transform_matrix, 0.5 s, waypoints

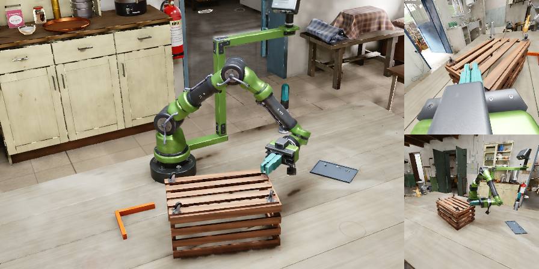R 389 156 179, 47 -88 -6, -88 -47 -1, 6. Camera 1514 -548 981, -81 36 -46, 42 90 -4
matrix: 0.023 -0.883 0.468 0.389 -0.059 -0.469 -0.881 0.156 0.998 -0.008 -0.063 0.179; gripper: 0.006

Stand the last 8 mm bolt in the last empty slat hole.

matrix: 0.023 -0.883 0.468 0.390 -0.059 -0.469 -0.881 0.156 0.998 -0.008 -0.063 0.167; gripper: 0.000
